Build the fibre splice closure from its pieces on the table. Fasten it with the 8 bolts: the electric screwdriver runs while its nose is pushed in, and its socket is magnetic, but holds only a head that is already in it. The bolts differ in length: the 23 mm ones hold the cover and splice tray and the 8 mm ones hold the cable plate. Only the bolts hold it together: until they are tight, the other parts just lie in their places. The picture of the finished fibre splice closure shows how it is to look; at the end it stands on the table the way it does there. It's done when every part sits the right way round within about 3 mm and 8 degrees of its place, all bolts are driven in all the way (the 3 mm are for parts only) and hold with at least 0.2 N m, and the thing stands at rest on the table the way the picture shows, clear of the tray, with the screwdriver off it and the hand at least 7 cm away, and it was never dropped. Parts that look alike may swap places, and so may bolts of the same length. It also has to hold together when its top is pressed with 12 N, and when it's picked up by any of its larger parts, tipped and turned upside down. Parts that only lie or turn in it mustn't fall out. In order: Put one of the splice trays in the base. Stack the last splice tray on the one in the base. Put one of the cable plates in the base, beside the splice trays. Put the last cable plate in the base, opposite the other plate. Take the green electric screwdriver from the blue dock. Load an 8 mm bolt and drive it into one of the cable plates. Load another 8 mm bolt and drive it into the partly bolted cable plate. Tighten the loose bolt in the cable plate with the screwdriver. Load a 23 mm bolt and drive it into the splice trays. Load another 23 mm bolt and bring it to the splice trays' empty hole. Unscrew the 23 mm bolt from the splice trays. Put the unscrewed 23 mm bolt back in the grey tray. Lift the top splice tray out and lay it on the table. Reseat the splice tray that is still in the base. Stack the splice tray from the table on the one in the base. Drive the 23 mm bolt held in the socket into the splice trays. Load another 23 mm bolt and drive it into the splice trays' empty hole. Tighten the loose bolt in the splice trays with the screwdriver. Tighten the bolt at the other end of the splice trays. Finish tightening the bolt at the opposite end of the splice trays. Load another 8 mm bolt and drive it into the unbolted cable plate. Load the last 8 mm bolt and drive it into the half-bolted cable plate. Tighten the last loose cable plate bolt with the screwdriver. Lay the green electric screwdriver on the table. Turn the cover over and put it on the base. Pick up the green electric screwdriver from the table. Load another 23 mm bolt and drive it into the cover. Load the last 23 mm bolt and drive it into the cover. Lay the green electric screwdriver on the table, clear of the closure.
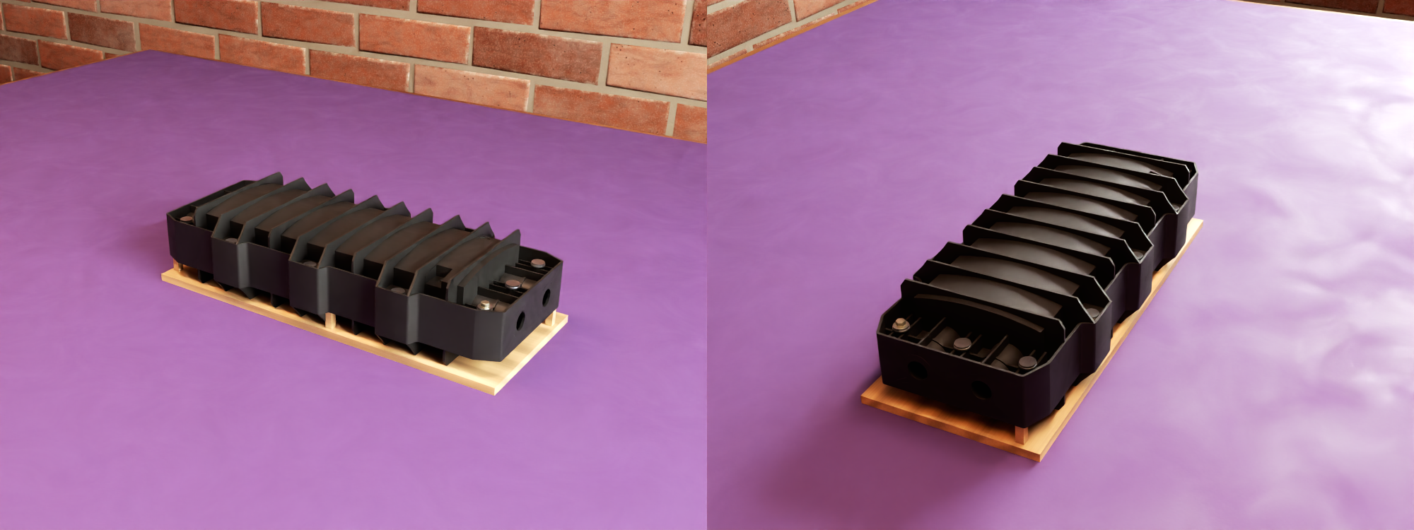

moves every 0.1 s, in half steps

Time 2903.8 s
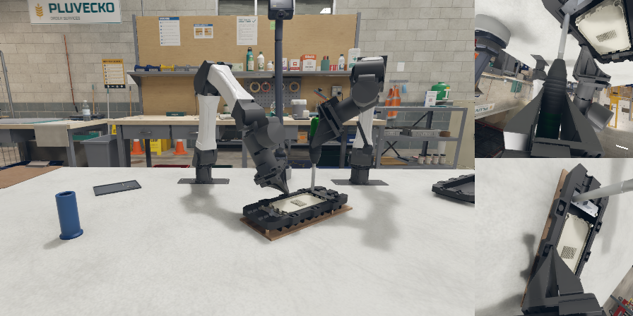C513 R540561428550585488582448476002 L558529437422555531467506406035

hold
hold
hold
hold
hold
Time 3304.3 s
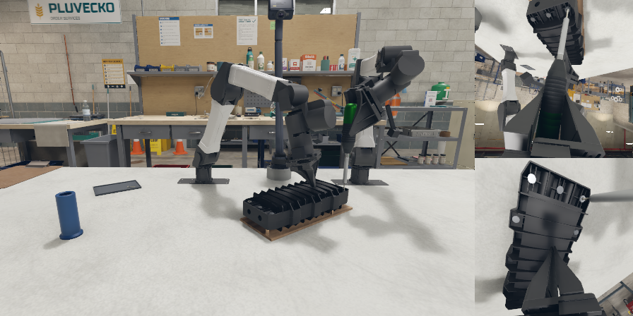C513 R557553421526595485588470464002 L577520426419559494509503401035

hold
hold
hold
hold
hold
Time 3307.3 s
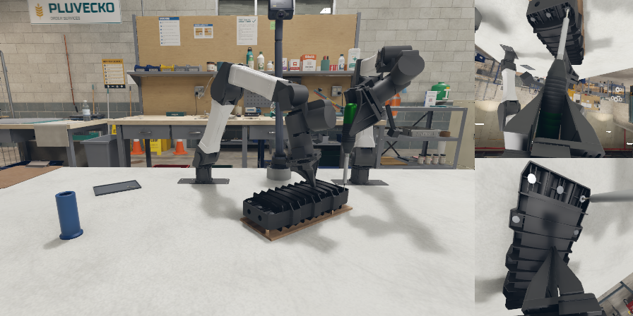C513 R557553421526595485588470464002 L577520426419559494509503401035

hold
hold
hold
hold
hold
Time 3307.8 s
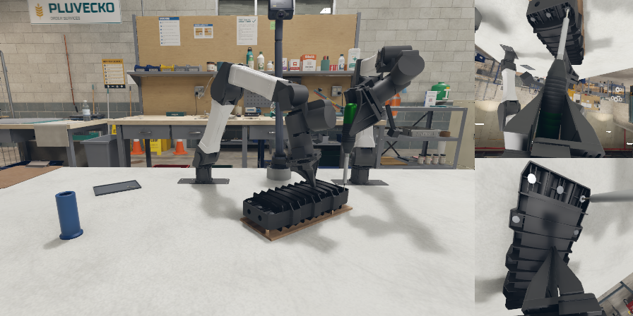C513 R557553421526595485588470464002 L577520426419559494509503401035

hold
hold
hold
hold
hold
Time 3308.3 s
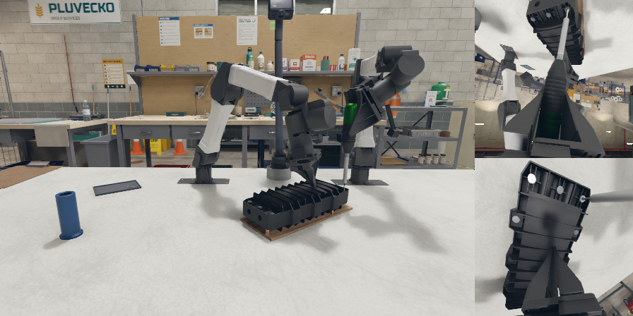C513 R557553421526595485588470464002 L577520426419559494509503401035

hold
hold
hold
hold
hold
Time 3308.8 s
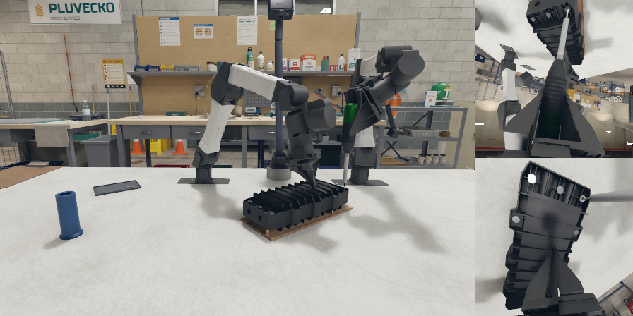C513 R557553421526595485588470464002 L577520425419559494509503401035

hold
hold
hold
hold
hold
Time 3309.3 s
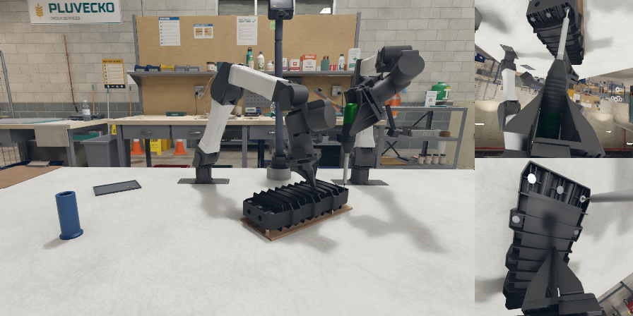C513 R557553421526595485588470464002 L577520425419559494509503401035

hold
hold
hold
hold
hold
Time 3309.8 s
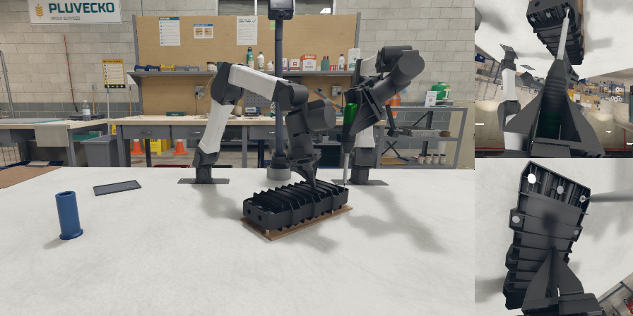C513 R557553421526595485588470464002 L577520425419559494509503401035

hold
hold
hold
hold
hold
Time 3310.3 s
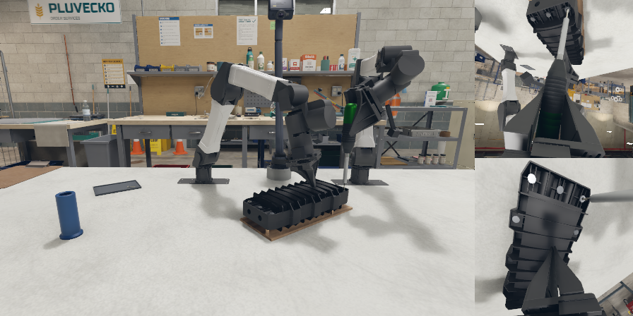C513 R557553421526595485588470464002 L577520425419559494509503401035

hold
hold
hold
hold
hold
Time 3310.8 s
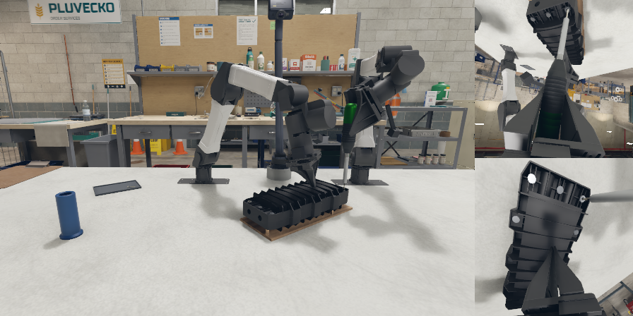C513 R557553421526595485588470464002 L577520425419559494509503401035

hold
hold
hold
hold
hold
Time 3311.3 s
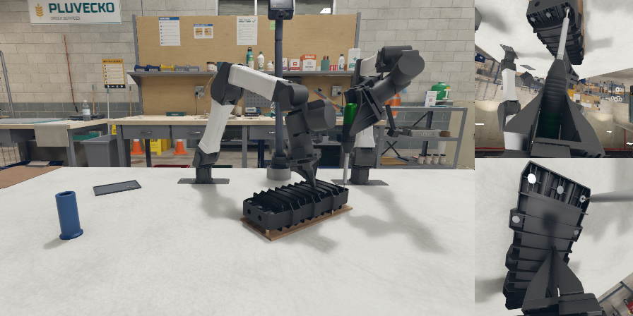C513 R557553421526595485588470464002 L577520425419559494509503400035

hold
hold
hold
hold
hold
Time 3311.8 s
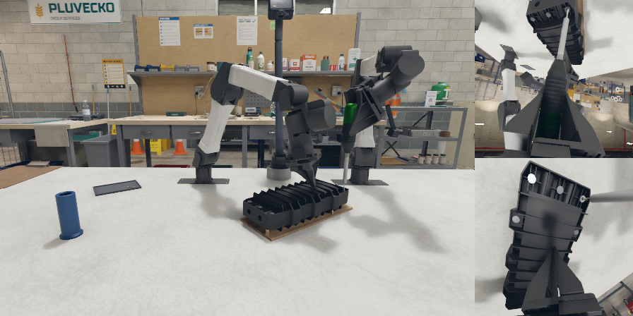C513 R557553421526595485588470464002 L577520425419559494509503400035

hold
L490476496494502510500
L490486496498502508500
L490494494502502506500
L490498492504502506500
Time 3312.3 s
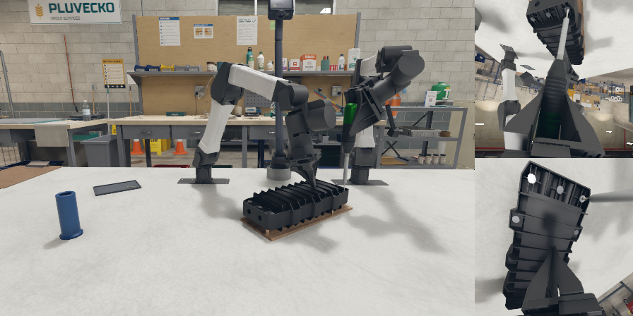C513 R557553421526595485588470464002 L577520425419559494510503401035

L490500492
L490500492
hold
hold
hold
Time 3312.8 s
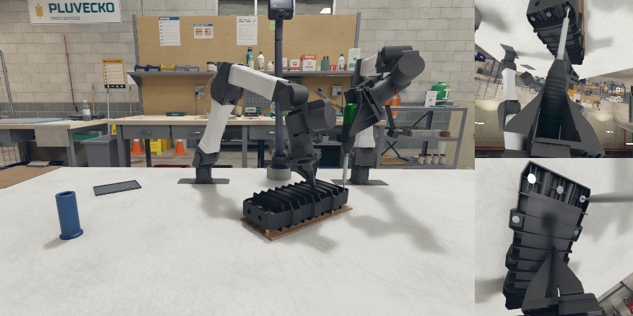C513 R557553421526595485588470464002 L577520425419559495509504401035

hold
hold
hold
hold
hold
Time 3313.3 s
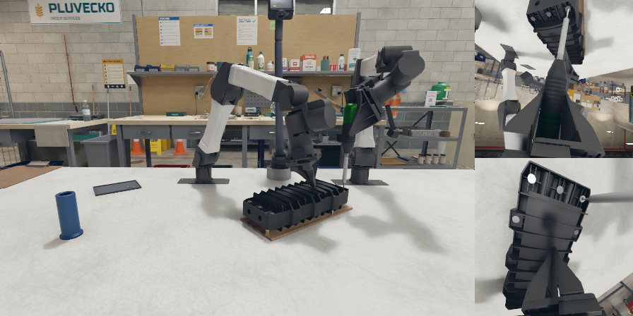C513 R557553421526595485588470464002 L577520425419559495509504401035

L492500492
hold
hold
hold
hold
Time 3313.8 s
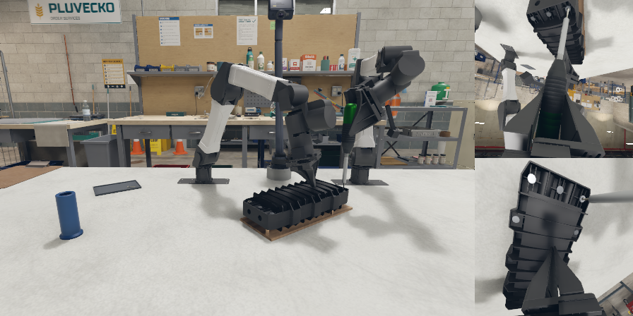C513 R557553421526595485588470464002 L577520425419559495509504401035

hold
hold
hold
hold
hold
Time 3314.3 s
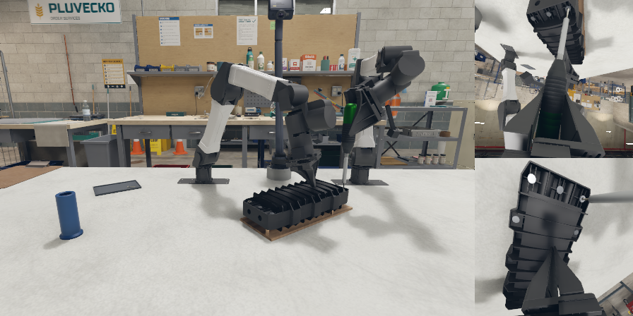C513 R557553421526595485588470464002 L577520425419559495509504401035

hold
hold
hold
hold
hold
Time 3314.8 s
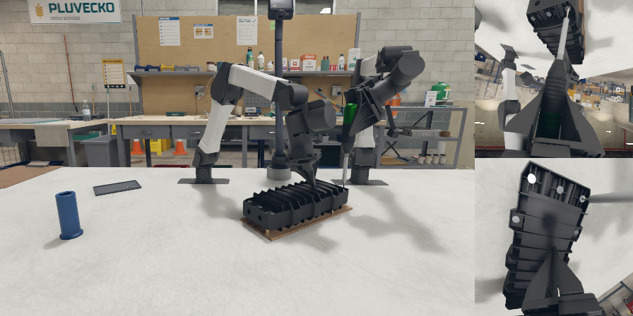C513 R557553421526595485588470464002 L577520425419559495509504401035

hold
hold
hold
hold
hold
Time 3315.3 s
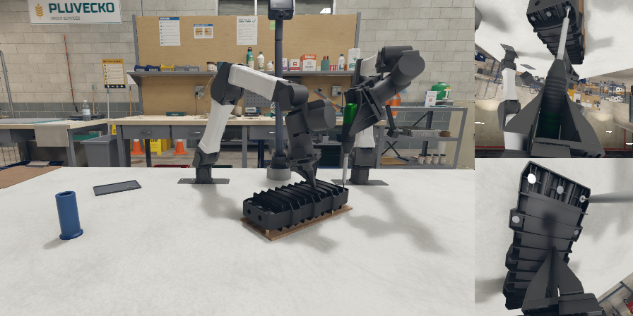C513 R557553421526595485588470464002 L577520425419559495509504401035

hold
hold
hold
hold
hold
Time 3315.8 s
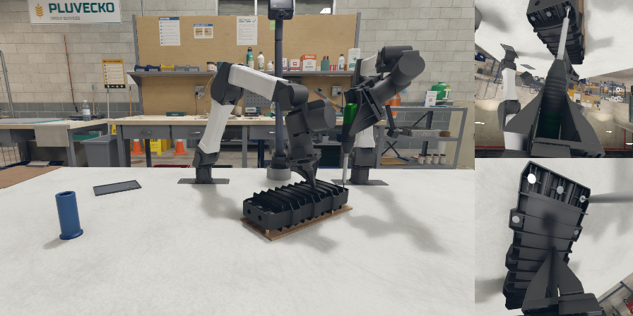C513 R557553421526595485588470464002 L577520425419559495509504401035

hold
hold
hold
hold
hold
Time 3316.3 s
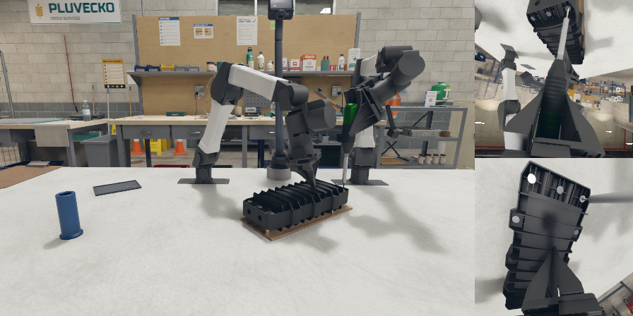C513 R557553421526595485588470464002 L577520425419559495509504401035

hold
hold
hold
hold
hold
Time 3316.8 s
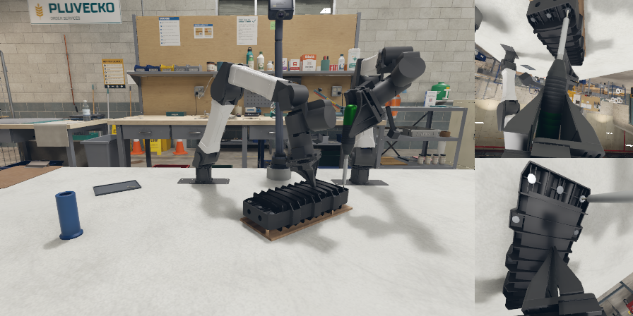C513 R557553421526595485588470464002 L577521425419559496509506401035

hold
hold
hold
hold
hold
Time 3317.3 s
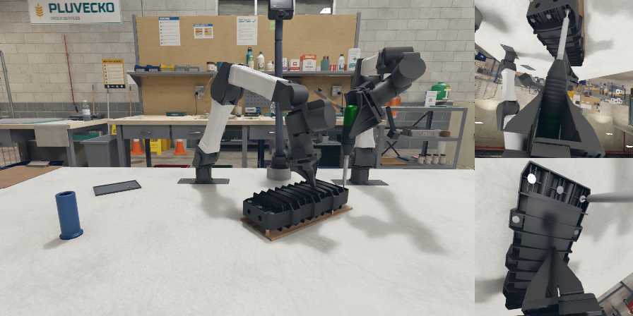C513 R557553421526595485588470464002 L577521425420559496509506401035

hold
hold
hold
hold
hold
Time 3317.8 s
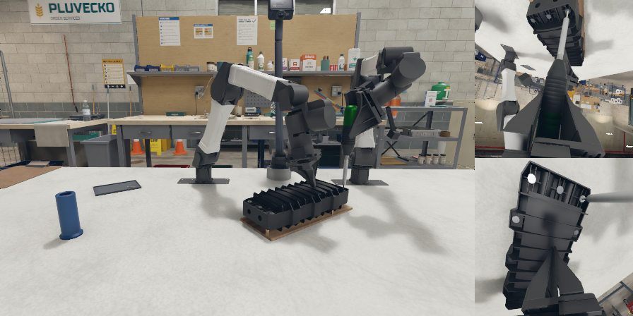C513 R557553421526595485588470464002 L577521425420559496509506401035

hold
hold
hold
hold
hold
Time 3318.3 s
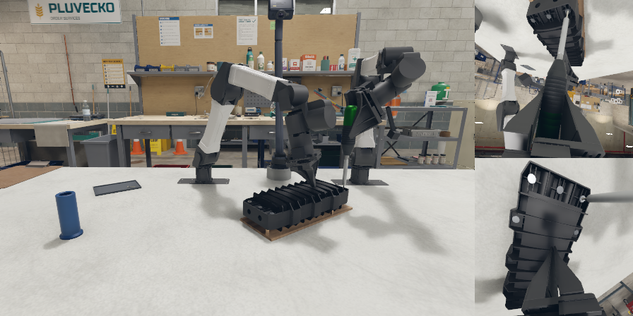C513 R557553421526595485588470464002 L577521425420559496509506401035

hold
hold
hold
hold
hold
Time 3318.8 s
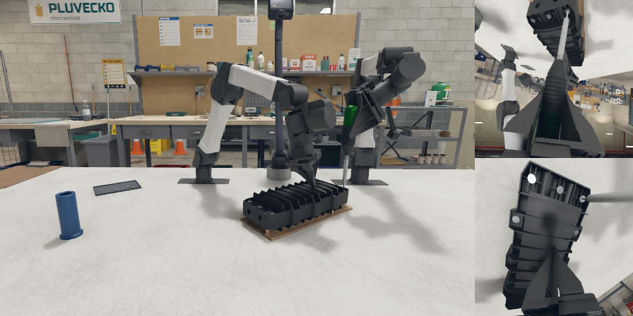C513 R557553421526595485588470464002 L577521425420559496509506401035

hold
hold
hold
hold
hold
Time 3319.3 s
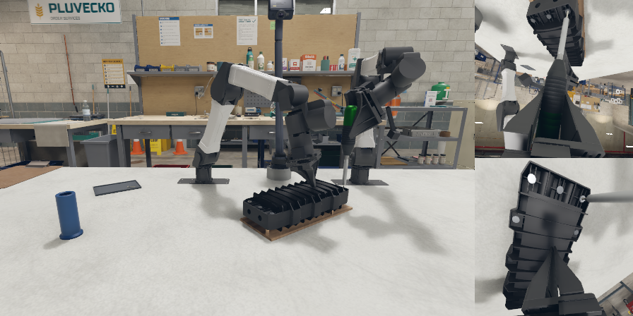C513 R557553421526595485588470464002 L577521425420559496509506401035

hold
hold
hold
hold
hold
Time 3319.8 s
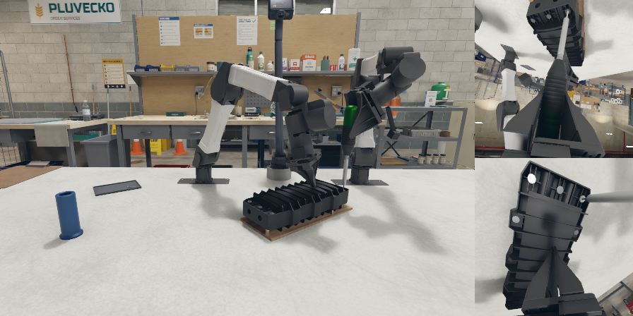C513 R557553421526595485588470464002 L577521425420559496509506401035

hold
hold
hold
hold
hold
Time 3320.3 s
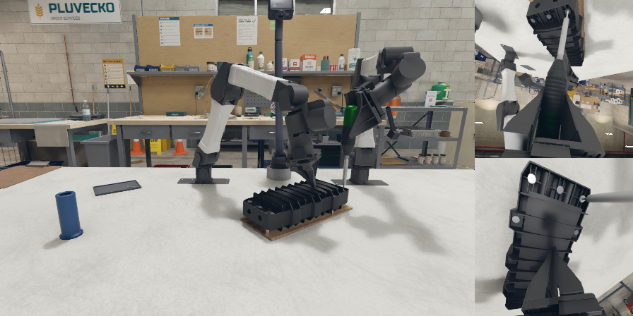C513 R557553421526595485588470464002 L577521425420559496509506401035

hold
hold
hold
hold
hold
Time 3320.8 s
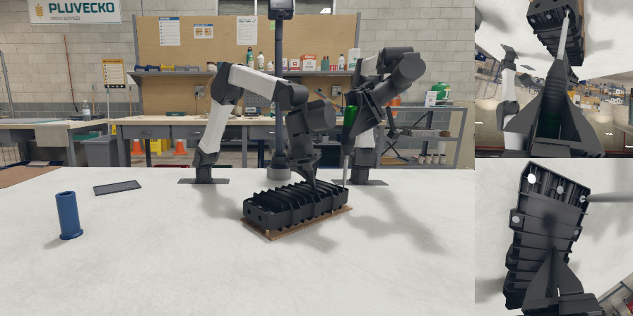C513 R557553421526595485588470464002 L577521425420559496509506401035

hold
hold
hold
hold
hold
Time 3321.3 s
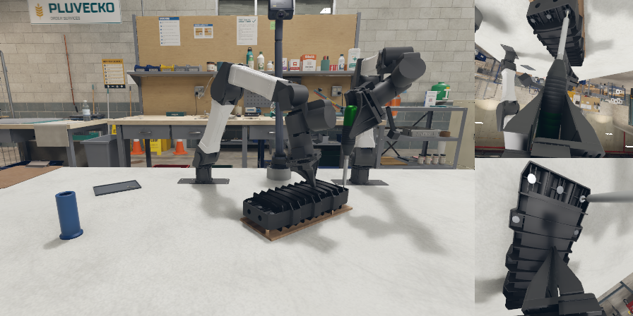C513 R557553421526595485588470464002 L577521425420559496509506401035

hold
hold
hold
hold
hold
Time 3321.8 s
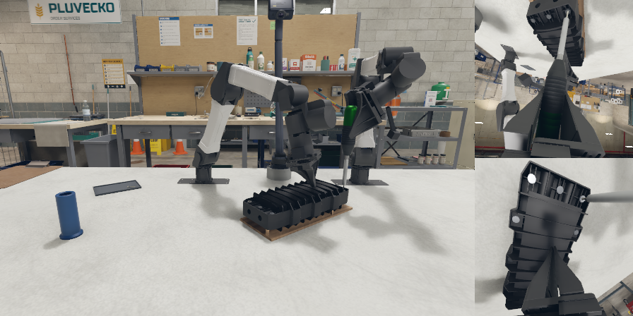C513 R557553421526595485588470464002 L577521425420559496509506401035

hold
hold
hold
hold
hold
